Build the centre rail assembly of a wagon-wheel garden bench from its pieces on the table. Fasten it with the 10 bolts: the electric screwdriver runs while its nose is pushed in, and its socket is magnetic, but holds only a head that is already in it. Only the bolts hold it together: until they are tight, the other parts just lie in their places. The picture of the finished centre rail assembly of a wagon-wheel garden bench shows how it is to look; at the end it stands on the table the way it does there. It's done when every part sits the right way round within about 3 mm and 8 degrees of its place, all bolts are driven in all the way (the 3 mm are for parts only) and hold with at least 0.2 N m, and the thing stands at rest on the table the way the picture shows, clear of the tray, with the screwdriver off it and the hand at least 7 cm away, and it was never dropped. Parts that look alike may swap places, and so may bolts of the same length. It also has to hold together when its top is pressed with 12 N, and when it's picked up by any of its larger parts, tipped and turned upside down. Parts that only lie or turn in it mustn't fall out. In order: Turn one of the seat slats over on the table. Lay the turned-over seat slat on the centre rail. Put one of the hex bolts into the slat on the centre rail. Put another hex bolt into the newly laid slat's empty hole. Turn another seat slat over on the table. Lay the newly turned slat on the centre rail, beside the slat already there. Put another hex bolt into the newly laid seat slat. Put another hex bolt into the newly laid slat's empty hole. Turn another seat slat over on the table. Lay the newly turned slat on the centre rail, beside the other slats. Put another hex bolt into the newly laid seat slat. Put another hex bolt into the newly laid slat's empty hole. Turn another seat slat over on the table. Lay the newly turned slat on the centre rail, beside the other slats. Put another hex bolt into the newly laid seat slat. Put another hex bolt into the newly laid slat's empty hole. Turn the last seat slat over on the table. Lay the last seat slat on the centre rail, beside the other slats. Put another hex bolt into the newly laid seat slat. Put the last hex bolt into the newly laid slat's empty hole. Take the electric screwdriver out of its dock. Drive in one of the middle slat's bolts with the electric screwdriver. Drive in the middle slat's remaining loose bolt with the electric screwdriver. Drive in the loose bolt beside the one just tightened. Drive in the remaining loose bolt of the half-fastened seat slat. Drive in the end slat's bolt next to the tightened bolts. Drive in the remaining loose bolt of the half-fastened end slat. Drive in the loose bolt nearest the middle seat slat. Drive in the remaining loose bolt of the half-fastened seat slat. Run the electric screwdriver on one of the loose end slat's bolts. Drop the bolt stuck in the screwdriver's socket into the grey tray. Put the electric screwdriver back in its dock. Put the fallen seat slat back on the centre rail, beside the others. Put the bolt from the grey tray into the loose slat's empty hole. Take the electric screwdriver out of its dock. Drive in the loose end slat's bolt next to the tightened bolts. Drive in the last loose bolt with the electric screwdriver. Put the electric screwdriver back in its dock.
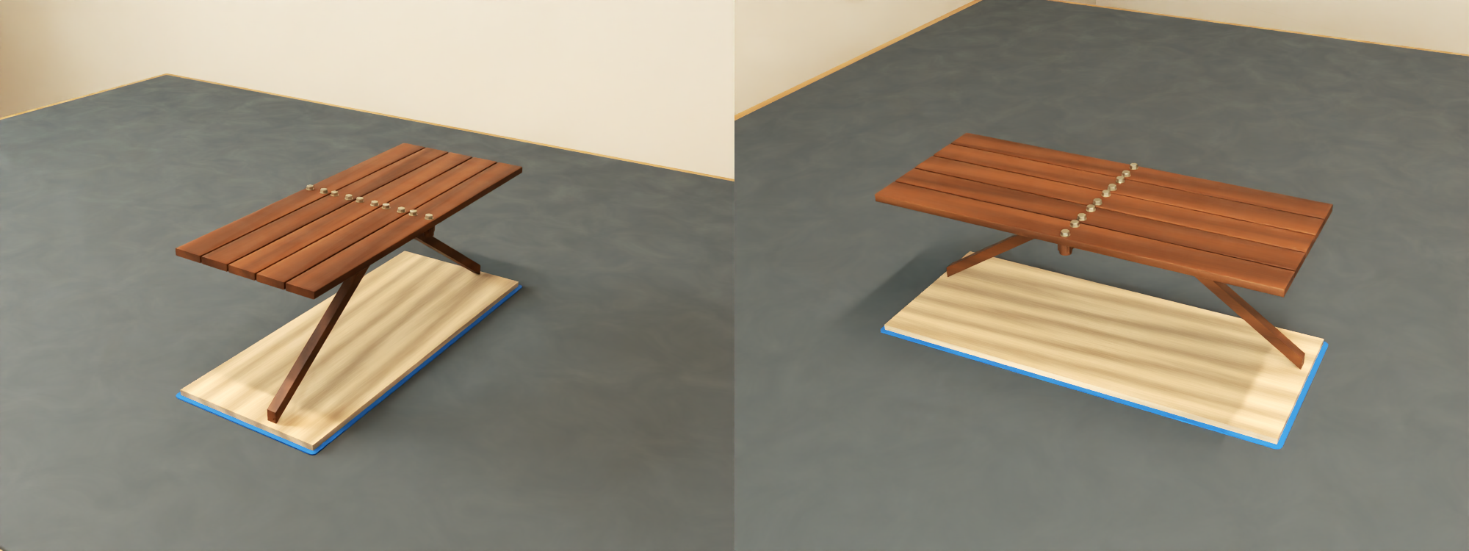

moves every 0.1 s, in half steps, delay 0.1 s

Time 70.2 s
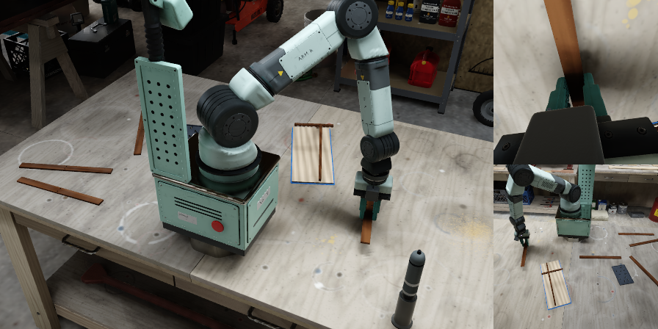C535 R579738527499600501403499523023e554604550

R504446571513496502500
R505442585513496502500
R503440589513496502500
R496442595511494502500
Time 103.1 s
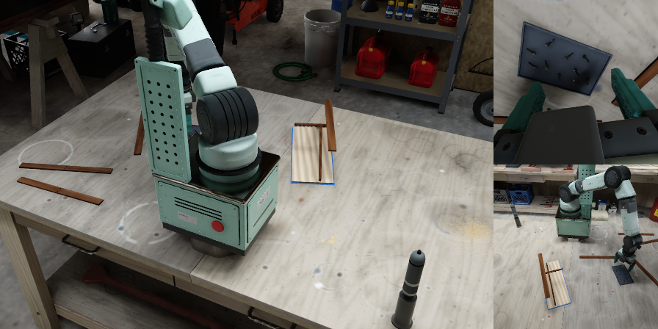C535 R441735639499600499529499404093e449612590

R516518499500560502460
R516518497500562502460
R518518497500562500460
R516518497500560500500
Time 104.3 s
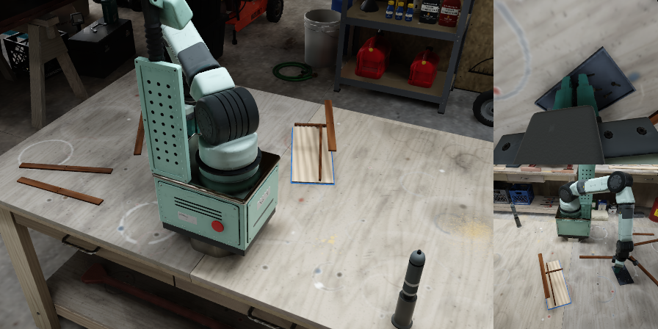C535 R449744638498600501432500427010e444618591

hold
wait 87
R498500502
R495502505
R493502507500502500500
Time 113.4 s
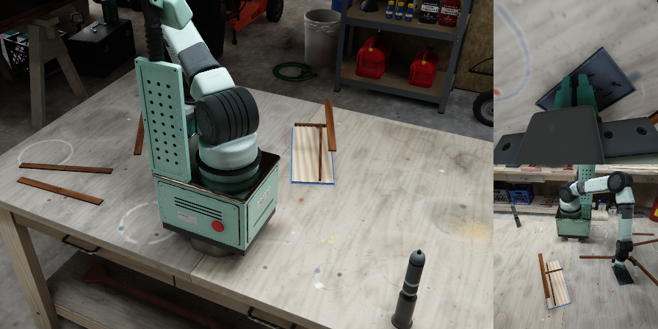C535 R449744638498600501432500427010e444618591

R491502508
R493502507
R493504507
R494502509500502500500
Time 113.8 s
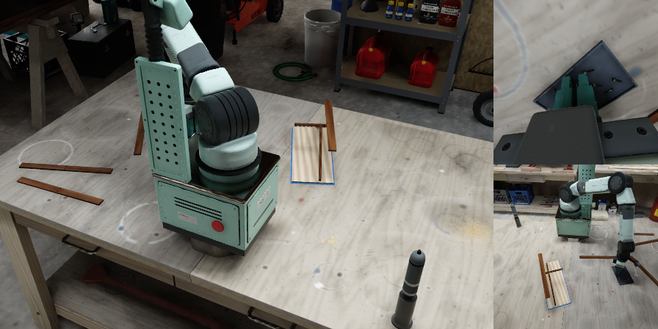C535 R447744640498600501431500428010e443620591

R491502508
R493502507
R494502509
R494500509500502500500
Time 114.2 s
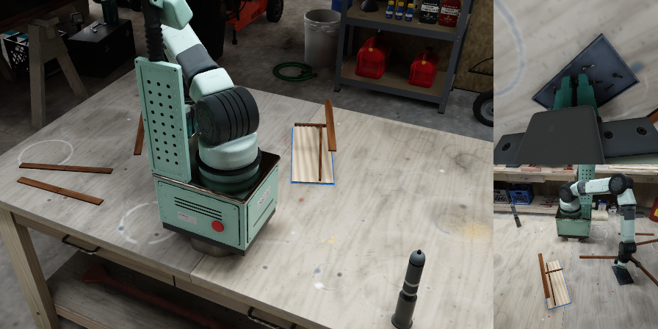C535 R446745641498600501430500428010e442621591

R493502507
R493504505500502500500
R491504508
R491504508
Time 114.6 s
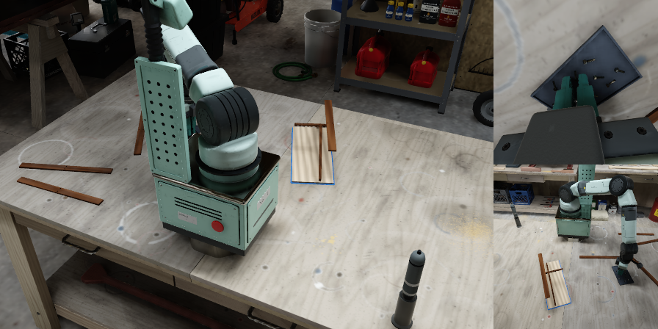C535 R444745643498600501429500429010e441623591

R493504507500502500500
R495506507
R497508505
R498510502
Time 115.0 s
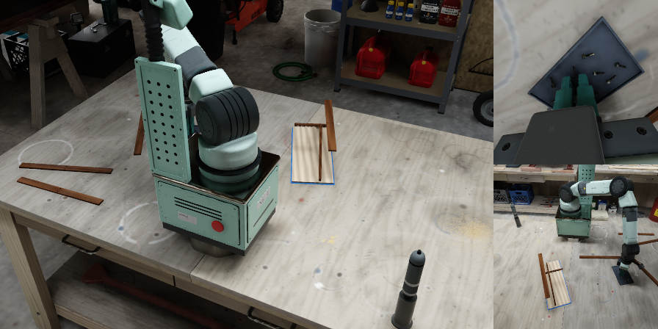C535 R443746645498600501429500430010e440625592

R500512502
R500510500
R500506500
R498504500
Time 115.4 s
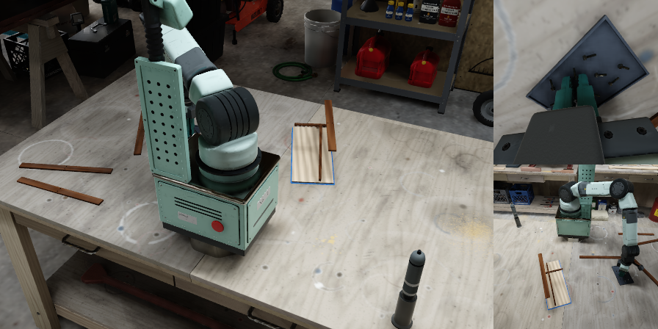C535 R443748645498600501429500430010e440627592

hold
R500504500
R500506500
R500506500
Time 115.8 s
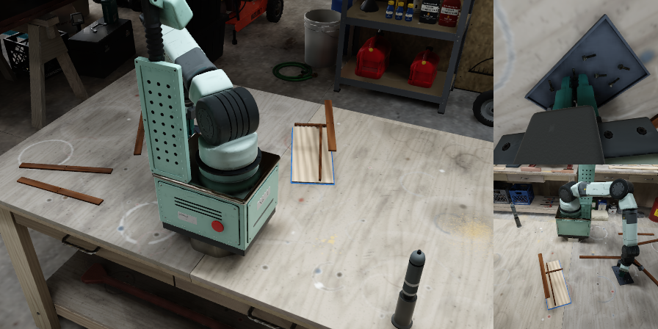C535 R443749645498600501429500430010e440627592

R500500500
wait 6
R500500500500500500490
hold
hold
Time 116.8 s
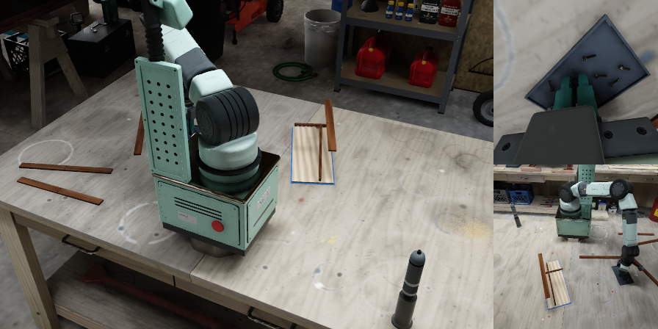C535 R443749645498600501429500430009e440627592

hold
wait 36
R500494500
R500486500
R505470497500494502500
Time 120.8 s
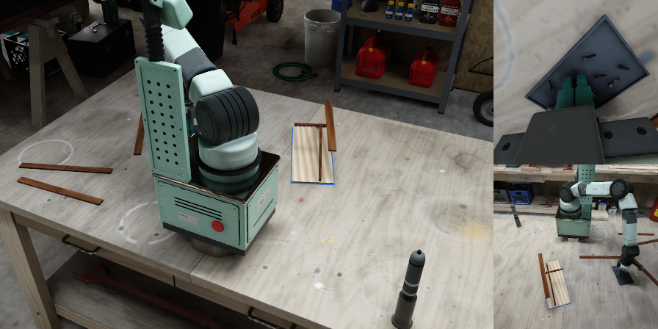C535 R443748645498600501429500430006e440626592

R515454495500484502500
R531446492501468504500
R542448488502452508500
R552454484502444510500
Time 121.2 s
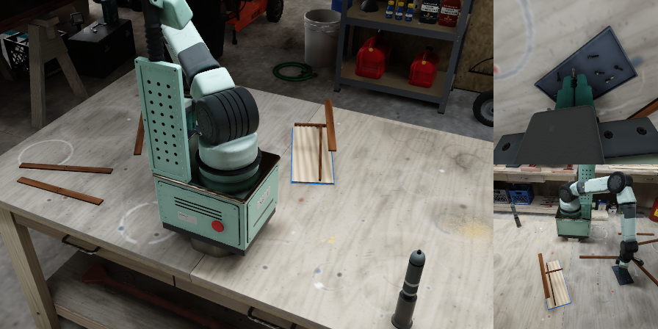C535 R447739644496600502441499419006e444619591

R555458481500440510500
R557462479498436511500
R557464479496436511500
R557466479496438511500
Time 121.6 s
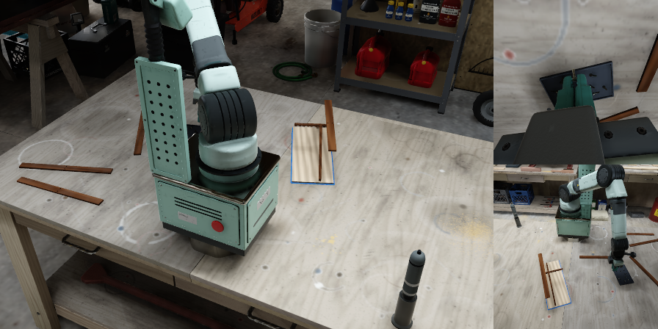C535 R460730639487599497488495401006e465606592

R559466478494438511500
R563468477491438514500
R563468477489438514500
R563470477486440513500
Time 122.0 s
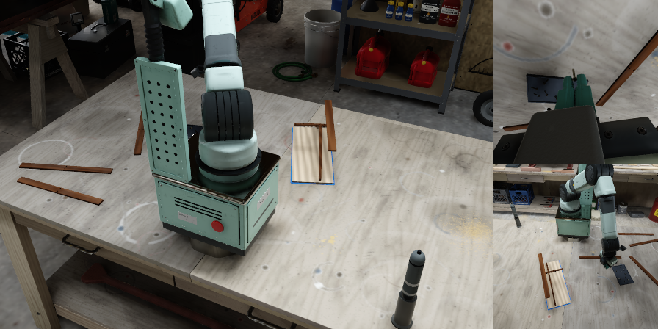C535 R471724635482597486526491404006e477602592

R567470479484442513500
R569472480480444512500
R575472479478444513500
R575470477476444511500
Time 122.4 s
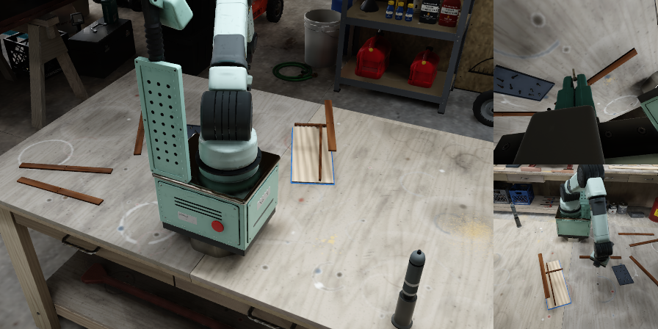C535 R485717631483593467564485425006e488603593

R577470477473446507500
R577472479472446503500
R580472480470448502500
R578474483469450500500
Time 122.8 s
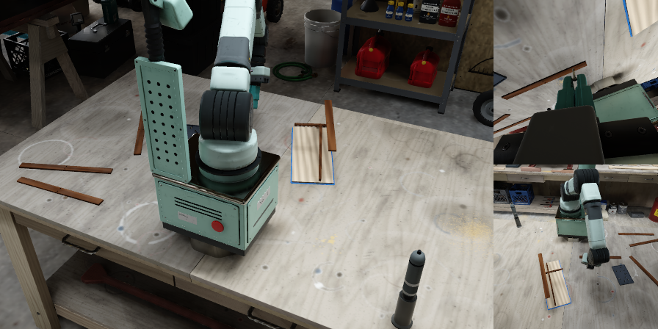C535 R503710626498583444590477463006e495610597

R582474484469450500500
R587478487469452498500
R592482490467454498500
R593482494467454498500
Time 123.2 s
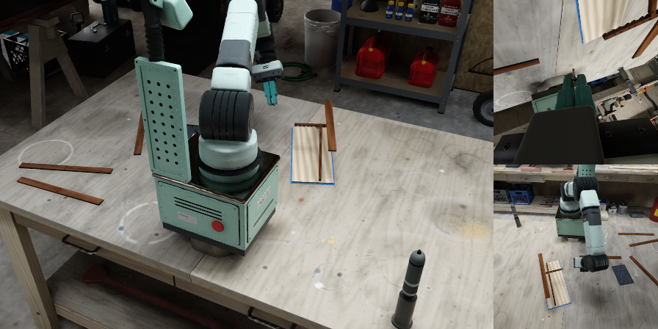C535 R519706623517570431596473497006e496615599

R591480496465456499500
R593482498463456499500
R594486500461458500500
R596490501457460500500
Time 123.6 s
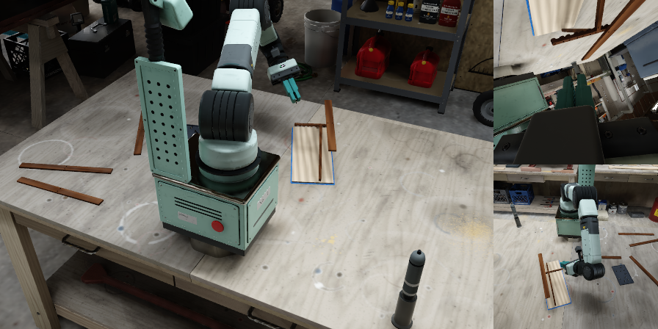C535 R538702623540551424592477533006e498623602

R593494504453462499500
R593502506453462497500
R590512511454462495500
R573530508464470495500
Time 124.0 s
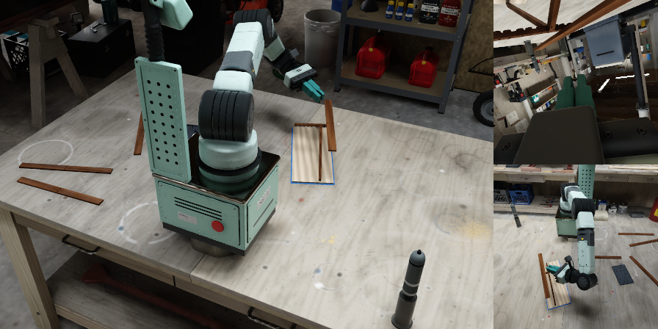C535 R560702624563522426577495564006e501639606

R544548506479480496500
R521546502489490498500
R509536502
R502518502
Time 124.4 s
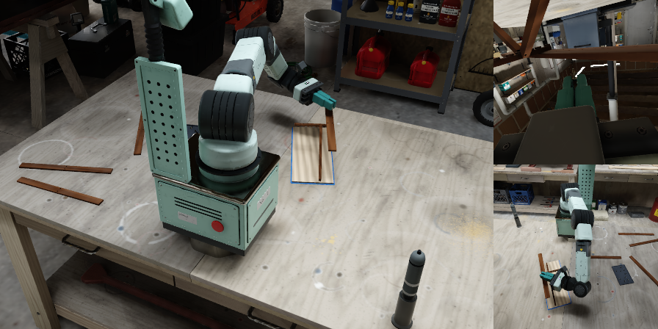C535 R566709625570513430571501571006e502649607

R500508500
hold
hold
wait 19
R499500496
